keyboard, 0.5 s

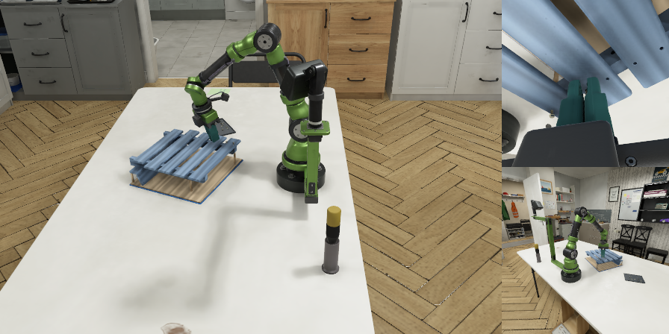R -162 854 1616, 21 96 15, -58 0 81, 6. Camera 971, -2 52 85, 100 3 0

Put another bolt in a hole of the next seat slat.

> d5 f8 w4 x6
